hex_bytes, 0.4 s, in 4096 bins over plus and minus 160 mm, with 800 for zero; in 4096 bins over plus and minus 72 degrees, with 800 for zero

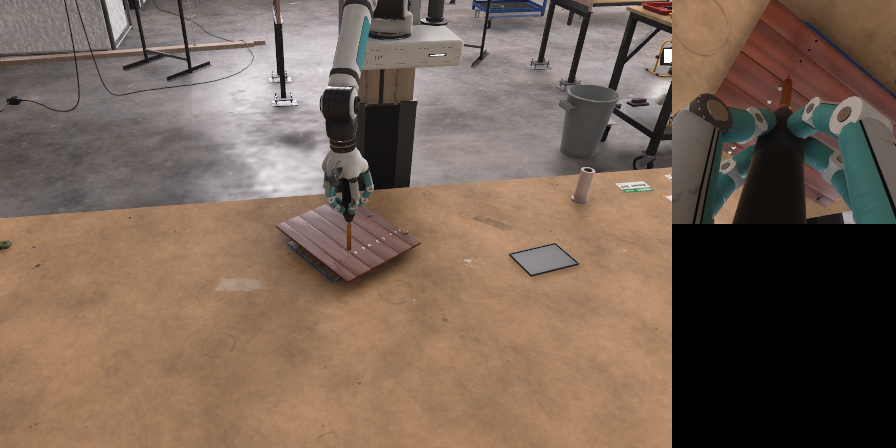R 28 672 1079, 8 100 0, -36 3 93, 25, tips 0 -23 146, 19 -8 144, 13 13 144, -9 18 144, -23 -4 145. Base. Camera 864, 0 56 83, 100 0 0

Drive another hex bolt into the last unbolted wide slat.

80D7F284B800800800EEB800800800800800800800800800800800800800800800800800800
